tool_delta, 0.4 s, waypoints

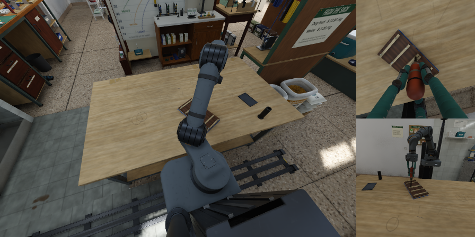R 200 631 623, 0 100 0, 75 -1 66, 33. Base. Camera 805, 0 83 56, 100 0 0

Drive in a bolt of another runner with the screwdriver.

R500500505500500500467 B500500500
